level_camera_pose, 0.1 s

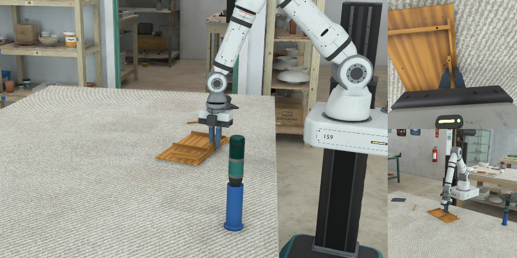R 81 555 1613, 0 100 0, 91 0 -42, 11. Base. Camera 1335, 0 30 95, 100 -1 0
R520639653500600500591500458011 B500500500

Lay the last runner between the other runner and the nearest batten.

R521639653500600500591500458019
